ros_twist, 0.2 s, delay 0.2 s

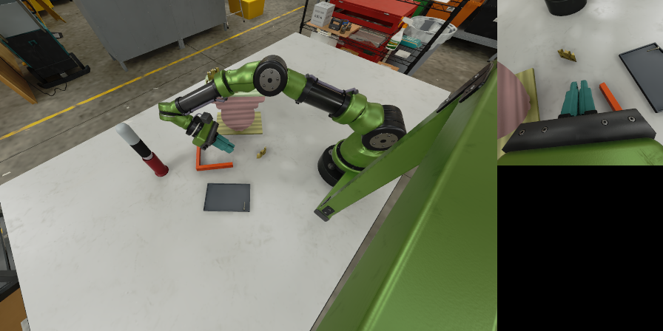R 333 245 809, -64 -44 -63, -56 83 0, 6. Camera 28 452 1291, 36 -36 -86, -71 -71 0

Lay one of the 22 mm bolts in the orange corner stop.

twist: {linear: {x: 0.014, y: -0.018, z: -0.057}, angular: {x: -0.01, y: 0.01, z: 0.15}}
gripper: {position: 0.004}
